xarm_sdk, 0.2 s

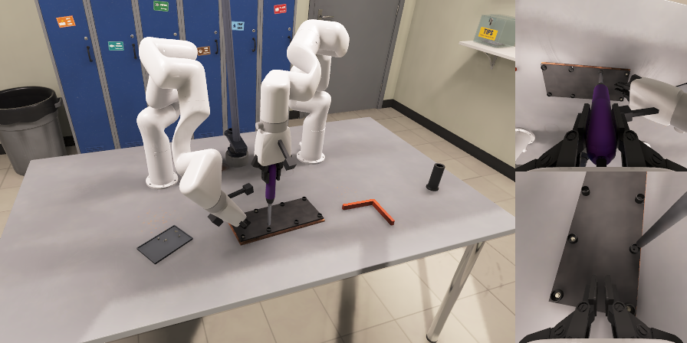R 447 -108 47, -16 59 -79, 97 26 0, 10. L 482 -28 241, 0 0 -100, 17 -99 0, 30. Camera 1318 -363 816, -80 28 -54, 32 95 2
right.set_servo_cartesian([447.0, -107.9, 46.6, -179.8, -38.1, 105.0])
right.set_gripper_position(95)
left.set_servo_cartesian([481.6, -27.7, 241.0, 179.9, -0.2, 9.7])
left.set_gripper_position(284)

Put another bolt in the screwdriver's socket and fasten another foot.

right.set_servo_cartesian([447.1, -106.8, 44.6, -179.9, -38.0, 105.1])
left.set_servo_cartesian([482.2, -26.7, 230.8, 179.9, -0.3, 9.7])
left.set_gripper_position(0)
